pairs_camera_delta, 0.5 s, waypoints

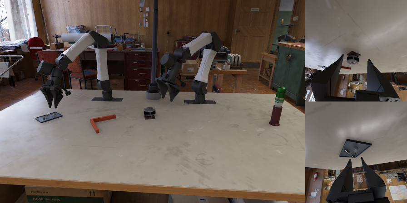R -536 25 1154, -8 93 -35, 99 5 -10, 28. L 84 -19 1188, -42 91 -1, 59 26 -77, 68. Camera 476, 0 -94 -35

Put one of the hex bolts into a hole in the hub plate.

R: position x=+0 y=+9 z=+2 rotation rx=+0.1 ry=+0.3 rz=-0.3 grip=-11 | L: position x=+0 y=+0 z=+0 grip=+1
